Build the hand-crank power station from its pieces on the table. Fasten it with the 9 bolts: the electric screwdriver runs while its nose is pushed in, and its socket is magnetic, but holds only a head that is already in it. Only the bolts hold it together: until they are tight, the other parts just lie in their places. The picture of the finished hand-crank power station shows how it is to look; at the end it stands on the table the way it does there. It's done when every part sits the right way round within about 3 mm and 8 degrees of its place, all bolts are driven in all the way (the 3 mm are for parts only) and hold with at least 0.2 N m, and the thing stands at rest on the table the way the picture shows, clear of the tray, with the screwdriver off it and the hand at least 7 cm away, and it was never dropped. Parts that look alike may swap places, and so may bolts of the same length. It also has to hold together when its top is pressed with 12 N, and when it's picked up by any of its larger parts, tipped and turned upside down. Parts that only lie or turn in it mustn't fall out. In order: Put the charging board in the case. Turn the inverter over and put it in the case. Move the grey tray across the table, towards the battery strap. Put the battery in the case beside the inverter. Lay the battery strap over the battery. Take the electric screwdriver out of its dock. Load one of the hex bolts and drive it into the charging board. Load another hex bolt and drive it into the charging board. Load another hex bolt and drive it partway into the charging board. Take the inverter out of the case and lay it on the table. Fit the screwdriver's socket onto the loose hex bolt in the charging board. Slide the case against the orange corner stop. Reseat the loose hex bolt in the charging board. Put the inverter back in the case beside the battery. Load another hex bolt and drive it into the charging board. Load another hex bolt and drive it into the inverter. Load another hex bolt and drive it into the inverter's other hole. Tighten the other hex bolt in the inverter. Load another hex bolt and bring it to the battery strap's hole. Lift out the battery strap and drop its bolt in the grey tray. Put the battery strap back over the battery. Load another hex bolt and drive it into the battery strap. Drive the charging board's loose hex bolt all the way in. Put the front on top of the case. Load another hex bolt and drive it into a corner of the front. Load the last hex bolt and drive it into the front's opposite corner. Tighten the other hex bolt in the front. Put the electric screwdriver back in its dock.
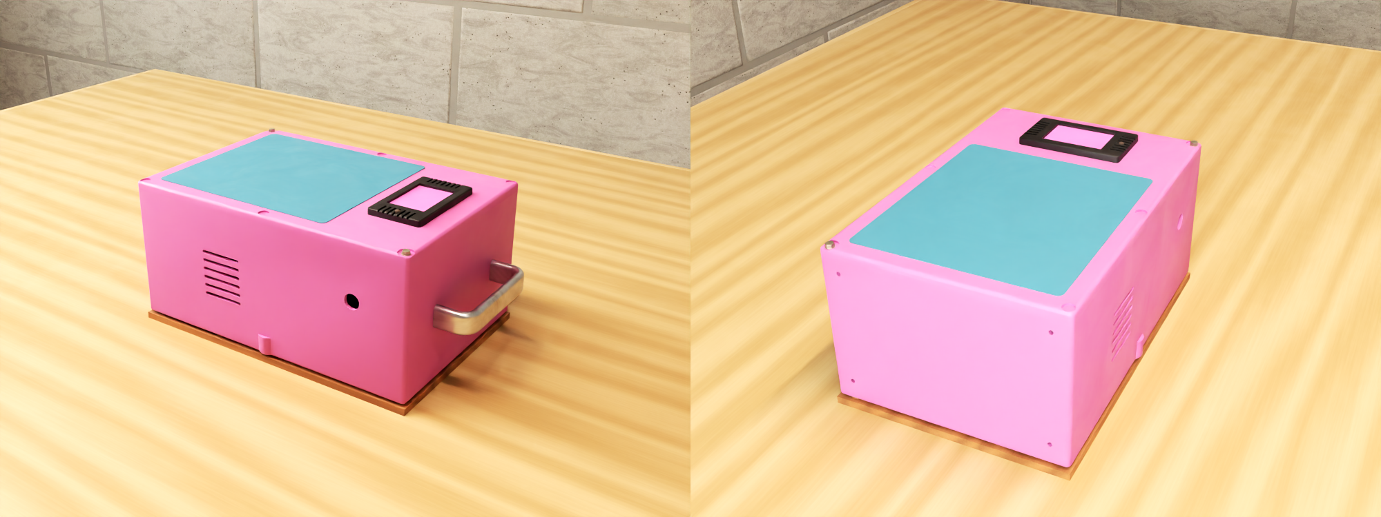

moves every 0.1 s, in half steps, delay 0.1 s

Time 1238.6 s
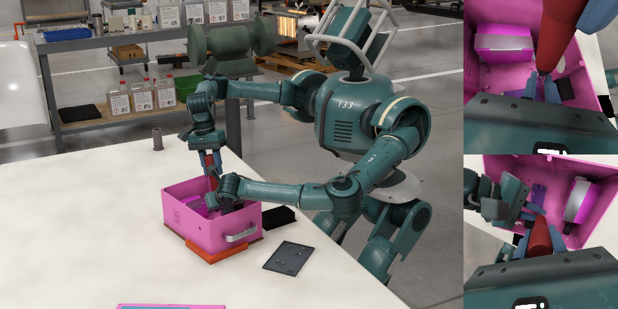C522 R478661614514598486414519548034e479615697 L482687612482566573595493529016e562648547

hold
R500502500
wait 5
L500500500500500500484
hold
hold
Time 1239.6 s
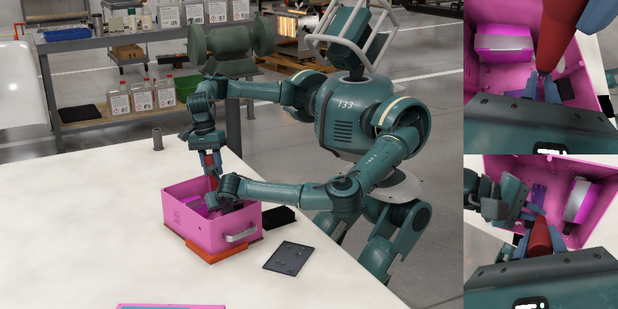C522 R478661614514598486414519548034e479615697 L482687612482566573595493529013e562648547

hold
hold
hold
hold
hold
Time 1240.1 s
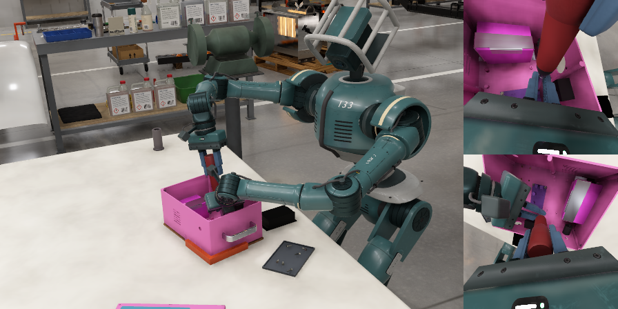C522 R478661614513598486414518548034e479615697 L482687612483565574595492530011e562648547

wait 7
L500500500500502502500
L500498500500506502500
L502498500500508502500
L502498500500510502500
L502498500500510502500
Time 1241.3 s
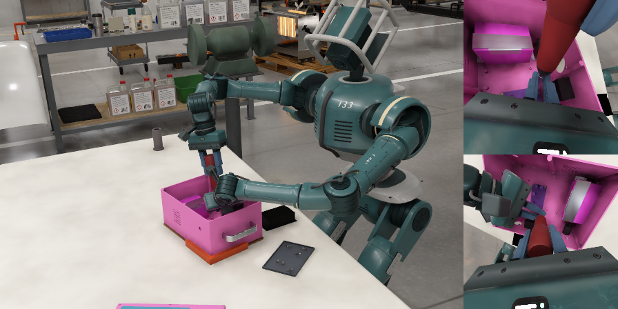C522 R478661614513598486414519548034e479615697 L482687612485565574596491527011e561649548

L502498500502510502500
L502498502502510502500
L502498502500510502500
L502498502500510502500
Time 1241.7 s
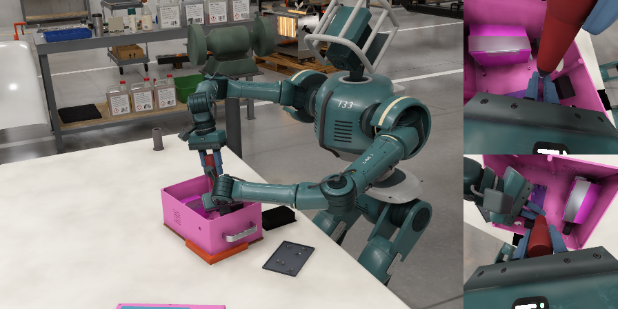C522 R478661614513598486414518548034e479615697 L482687612491564576597490520011e559649550

L502498502500512502500
L502500502502512502500
L502500502502510502500
L502500502502510502500
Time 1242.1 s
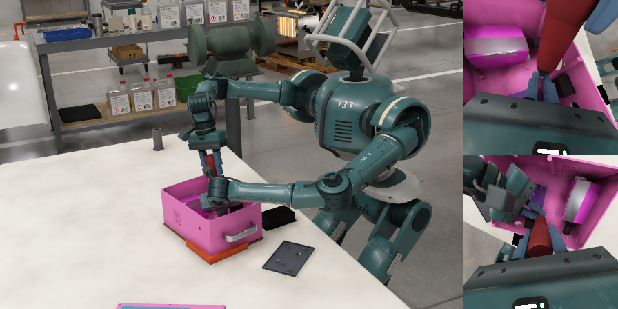C522 R478661614513598486414518548034e479615697 L482687612497564577599489513011e557648552

L502500502500510502500
L502500502500510502500
L502500502502512502500
L502500502502512500500
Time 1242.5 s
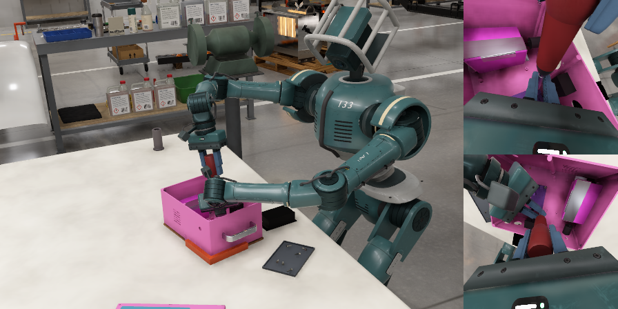C522 R478661614513598486414519548034e479615697 L482687612502563578599488507011e555648555

L502500502500510502500
L502498502500510502500
R500498500 L500500500500500500500
hold
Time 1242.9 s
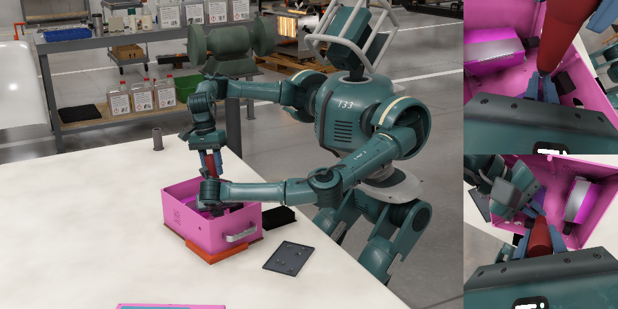C522 R478661614513598486414519548034e479615697 L482687612507562578599487501011e552648558

hold
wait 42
L500500500500502502500
L500500500500506502500
L502500500502510500500
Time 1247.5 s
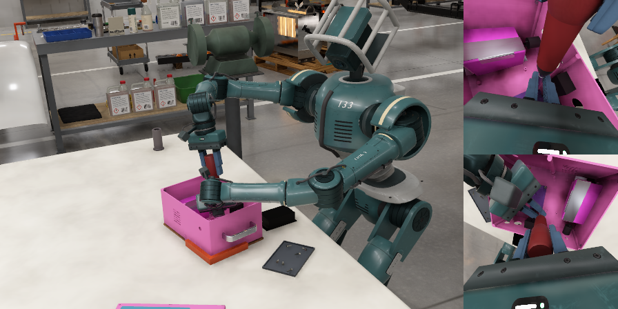C522 R478661614513598486414518548034e479615696 L482687612506562578599487503011e552648558

hold
L502500500500504502500
hold
hold
hold
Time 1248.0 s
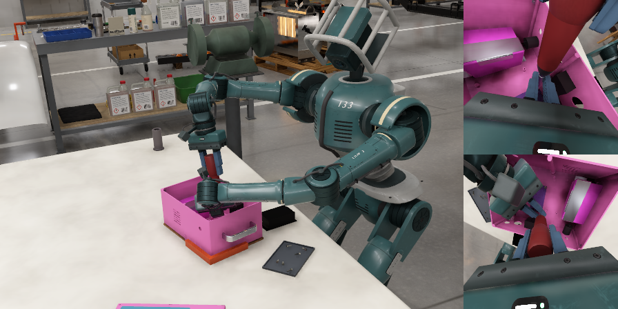C522 R478661614513598486414518548034e479615697 L482687612510561579599485499011e551647560

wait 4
L500500500500508504500
L500500500500512502500
L500500500500510502500
hold
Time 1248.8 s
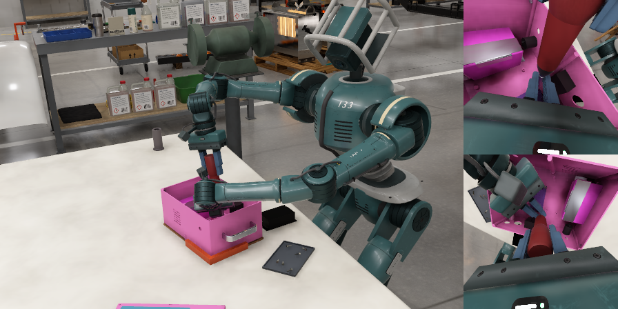C522 R478661614513598486414518548034e479615697 L482687612514561578599485494011e549647563

hold
hold
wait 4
L500500500500504502500
L500500500502508502500
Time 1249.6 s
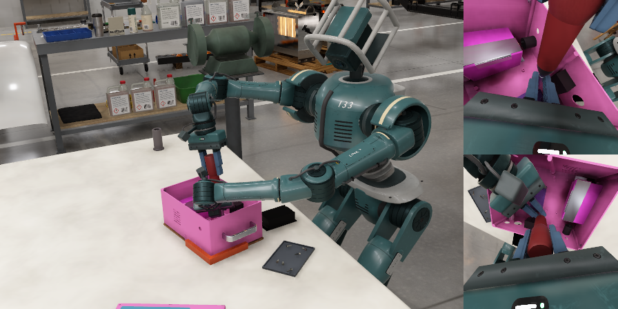C522 R478661614513598486414518548034e479615697 L482687612515561578599485493011e548646564

L500500500502510502500
hold
L500500500
hold
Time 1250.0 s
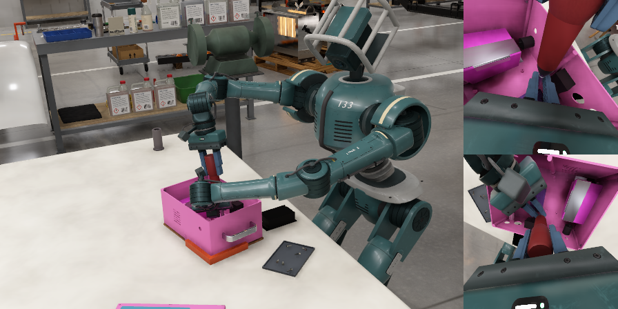C522 R478661614513598486414518548034e479615696 L482687612519560578598484488011e546645568

hold
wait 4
L500500500498498504500
L500500500498492504500
L500500500498492504500
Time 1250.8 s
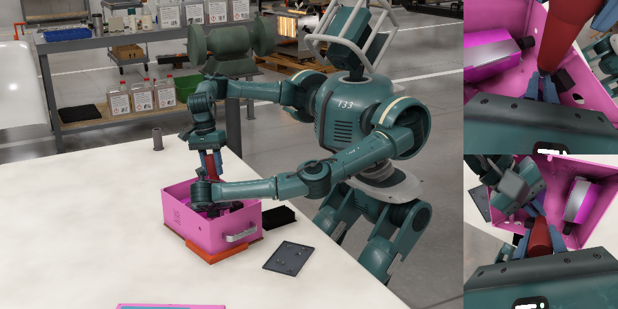C522 R478661614513598486414518548034e479615696 L482687612518560578598484490011e547646567

L500500500500496504500
hold
hold
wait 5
L500500500500496504500
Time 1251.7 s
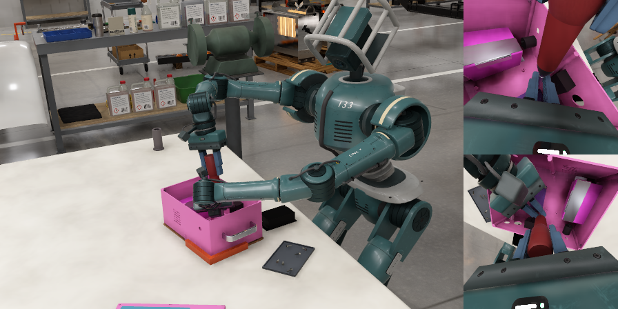C522 R478661614513598486414518548034e479615696 L482687612515561578599485493011e548646564

L500500500500490504500
L500500500500492504500
hold
hold
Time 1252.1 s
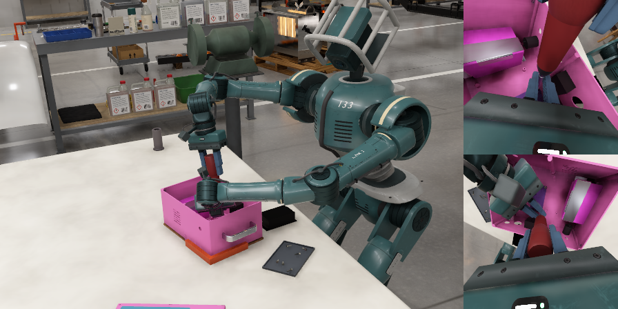C522 R478661614513598486414518548034e479615696 L482687612511562578599486498011e550647561

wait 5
L500500500500496504500
L500502500498486506500
L500500500498480506500
hold
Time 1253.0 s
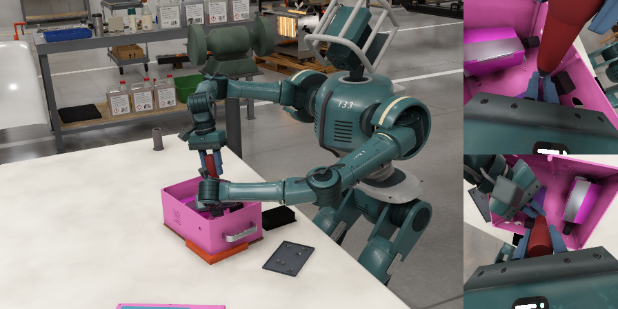C522 R478661614513598486414518548034e479615696 L482687612506562578599487503011e552648558

hold
hold
hold
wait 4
L500500500500494502500
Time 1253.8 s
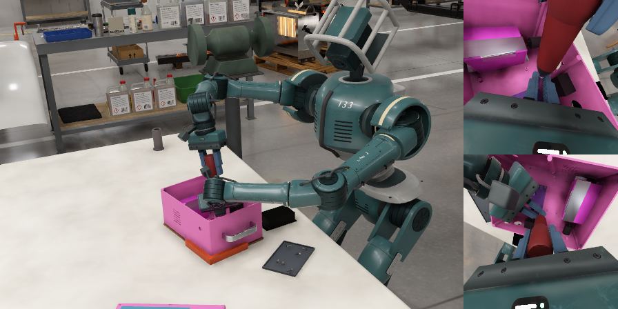C522 R478661614513598486414518548034e479615696 L482687612501563578599487508011e555648555

L500502500498484504500
L498500500498482504500
L500500500498490504500
L500500498500496502500
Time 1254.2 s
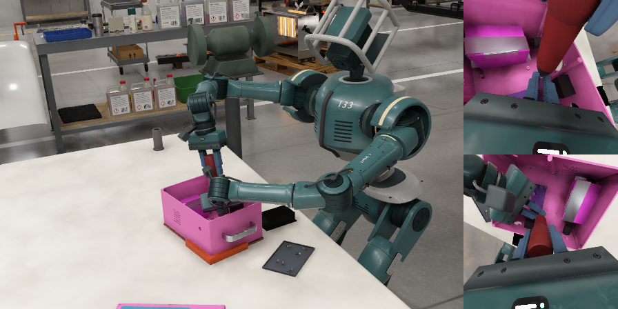C522 R478661614513598486414518548034e479615696 L482687612494564577598489517011e557649552

hold
hold
hold
hold
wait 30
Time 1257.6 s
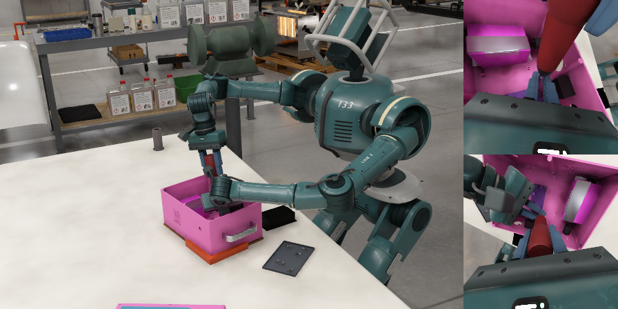C522 R478661614513598486414518548034e479615696 L482687612493564576598489519011e558649551

hold
hold
hold
hold
hold
hold
hold
hold
hold
hold
L500502498
hold
L500504498
hold
hold
hold
hold
hold
hold
hold
hold
hold
hold
hold
L500506498
L500508498
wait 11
L502512498
hold
hold
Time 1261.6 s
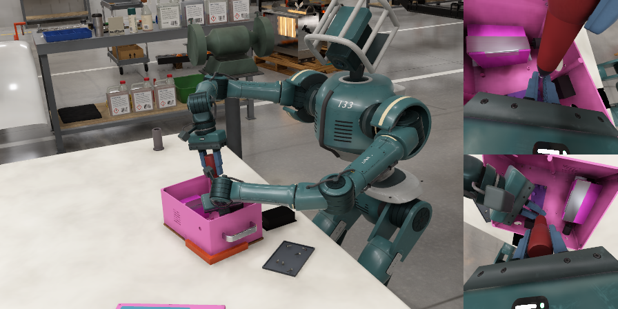C522 R478661614513598486414518548034e479615696 L482687612492563577598489519011e558649551

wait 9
L502512498
L502514498
hold
hold
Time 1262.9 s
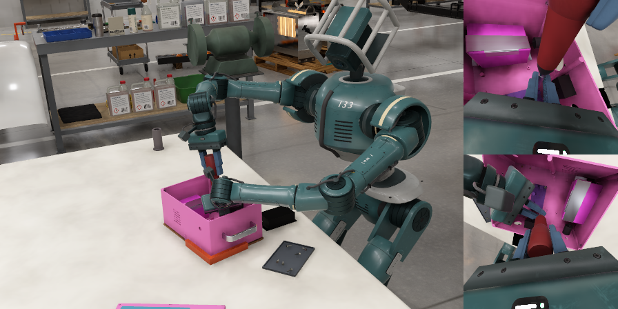C522 R478661614513598486414518548034e479615697 L482688612492563577598489519011e558650551

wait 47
L500504498
L498500498
hold
hold
hold
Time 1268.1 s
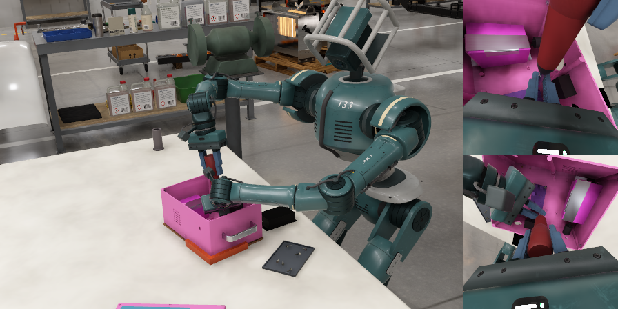C522 R478661614513598486414519548034e479615697 L482688612493563577598489519011e558649551

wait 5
L498498500498500502515
L498498500498500502506
hold
L502500500
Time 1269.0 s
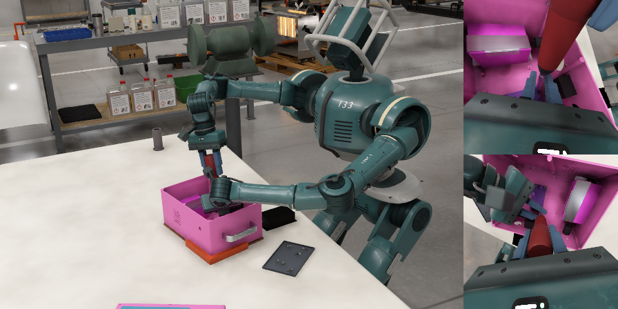C522 R478661614514598486414519548034e479615696 L482688612492564577598489519017e558649551

hold
hold
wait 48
L500498498
L500494494
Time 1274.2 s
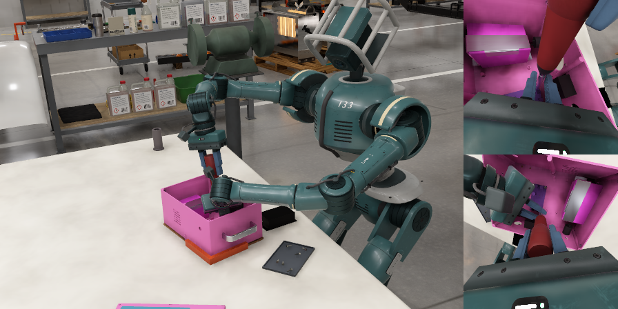C522 R478661614514598486414519548034e479615696 L482688612492564576598489519017e558649551

L500488488
L503482482
L501476480498502500500
L501472480496504498500
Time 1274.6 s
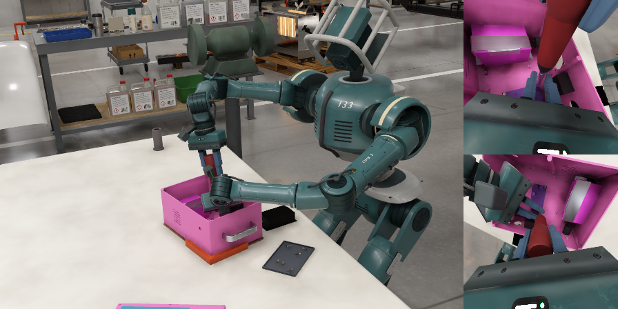C522 R478661614514598486414519548034e479615696 L482686610492564576598490519017e559648550

L499466484494506496500
L501462484492506496500
L501456482494506496500
L501452476496504496500
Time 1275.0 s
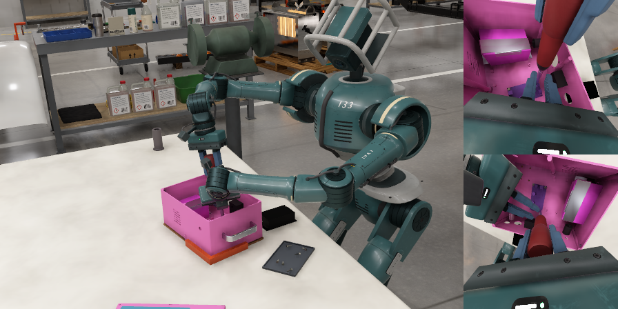C522 R478661614514598486414519548034e479615696 L482678606496567574598488516017e557643550

L499444474
L501436472
L501426468
L499418466
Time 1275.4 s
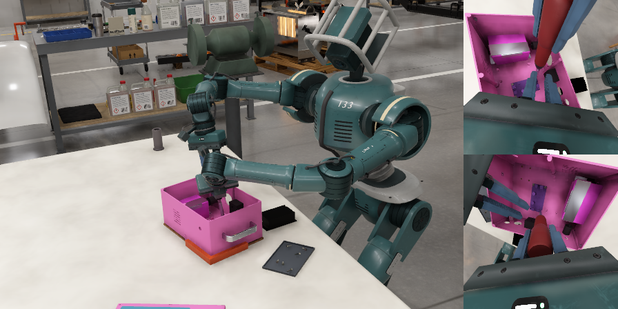C522 R478661614514598486414519548034e479615696 L482667601499568573598487514017e556636549

L501414462
L504412458
L504418456
L501430460
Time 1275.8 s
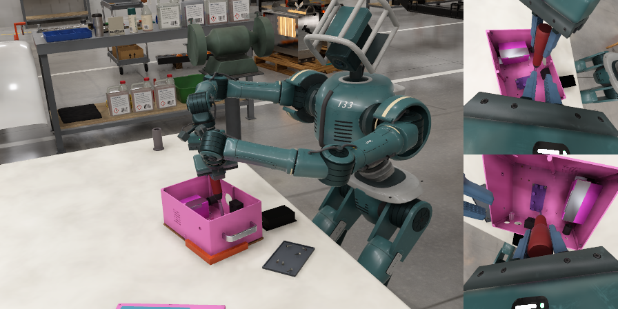C522 R478661614514598486414519548034e479615696 L482649592499568573598487514017e556627548

L501450468
L501470480
L500486490
hold
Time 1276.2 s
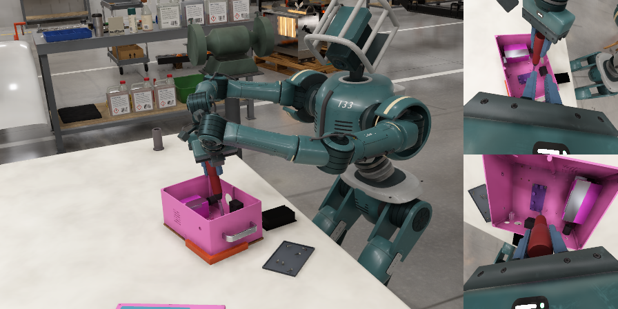C522 R478661614514598486414519548034e479615696 L483638585499568573598487514017e555620549

hold
hold
hold
hold
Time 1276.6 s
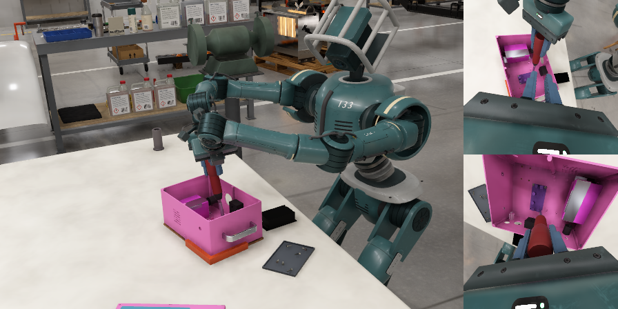C522 R478661614514598486414519548034e479615696 L482637585499568573598487514017e555620549

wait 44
R502500500
hold
hold
hold
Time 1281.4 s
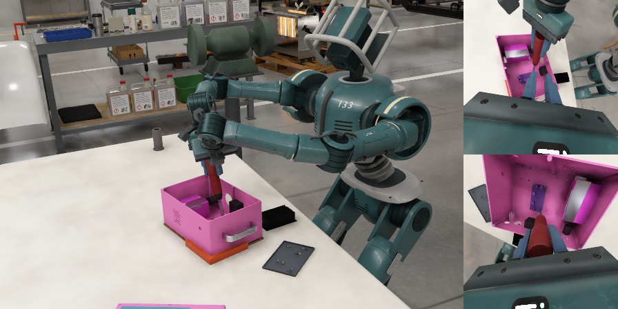C522 R478661614513598486414518548034e479615696 L482637585499568573598487514017e555620549

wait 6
R500500500500504498500
R500500500502516498500
R500500500504528496500
R500500500504534496500
R500500500506534494500
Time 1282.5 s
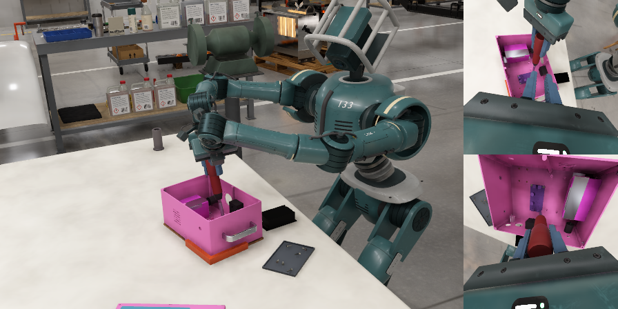C522 R478661614513598486420519557034e479615697 L483637585499568573598487514017e555620549

R502500500506534494500
R502500500506532496500
R502500500506532496500
R500502500506534494500
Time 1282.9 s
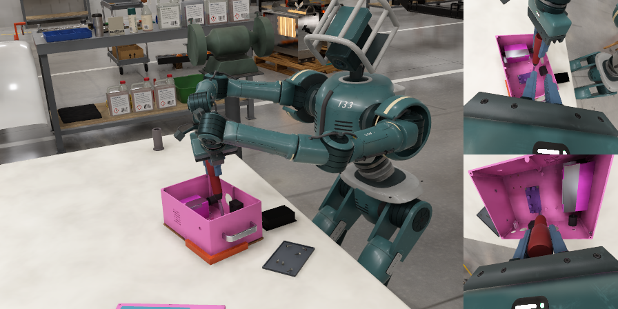C522 R478661614513598487437518575034e479614696 L482637585499568573598487514017e555620549

R500502500506534494500
R502502500504528496500
R502502500504516498500
hold
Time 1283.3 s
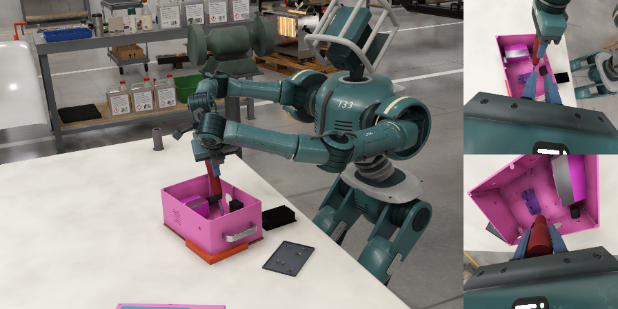C522 R478661614513598487457517589034e479613696 L482637585499568573598487514017e555620549

hold
R500502502
hold
hold
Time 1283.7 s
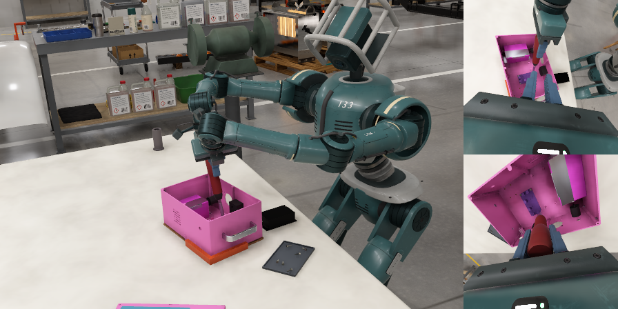C522 R478661614513598487459517590034e479613696 L483637585499568573598487514017e555620549

R500502500506530496500
R502502500512576490500
R502500500517606485500
R500500500519616485500e504478492
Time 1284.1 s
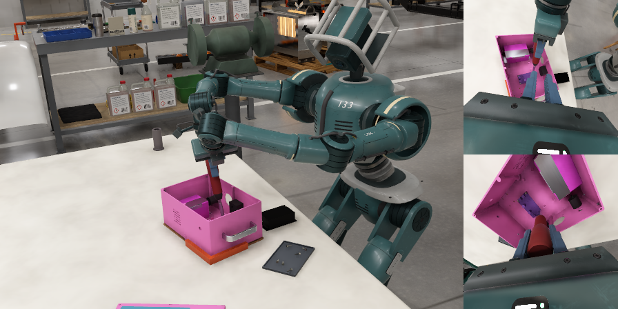C522 R478661614512598488494513599034e479612696 L483637585499568573598487514017e555620549

R500500500517588487500
R500500500508542494500
R502500502504510498500
hold
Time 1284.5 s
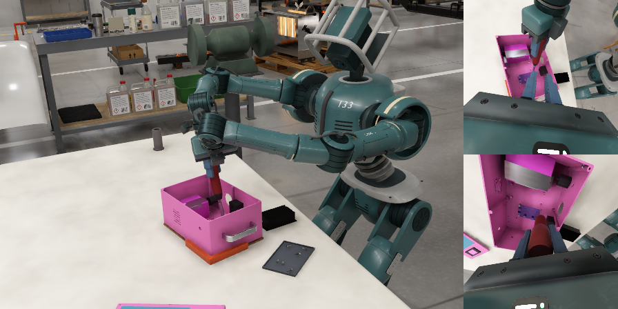C522 R478661614513598489543505590034e480609695 L482637585499568573598487514017e555620549

hold
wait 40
R500504500
hold
R502506500
